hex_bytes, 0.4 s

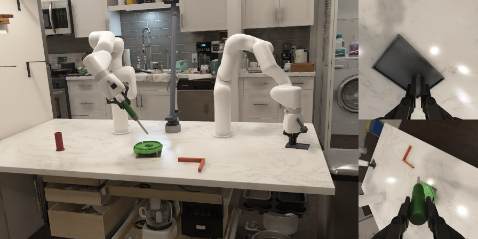R -284 312 1666, 58 80 -18, -79 50 -35, 30. L 568 573 1759, 0 100 0, -96 0 -28, 8. Camera 603, -1 24 97, 100 5 0

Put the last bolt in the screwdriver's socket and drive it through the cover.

800800800800800800C53803800835800800800E4C
